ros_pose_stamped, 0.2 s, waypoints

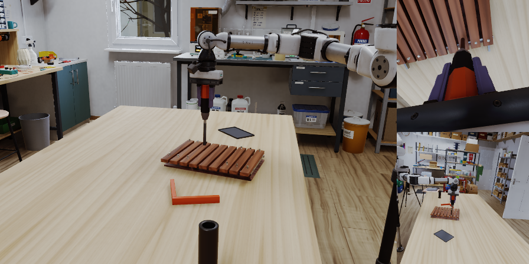R 776 -272 199, 0 1 -100, 97 -23 0, 31. Base. Camera 604 1042 494, 14 -95 -29, -99 -15 1
pose: {position: {x: 0.7764, y: -0.2718, z: 0.1991}, orientation: {x: -0.786, y: -0.619, z: -0.004, w: 0.004}}
gripper: {position: 0.0307}
base: {forward: 0.0000, left: 0.0000, turn_left: 0.000}

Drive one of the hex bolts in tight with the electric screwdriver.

pose: {position: {x: 0.7764, y: -0.2732, z: 0.2001}, orientation: {x: -0.786, y: -0.619, z: -0.003, w: 0.004}}
gripper: {position: 0.0000}
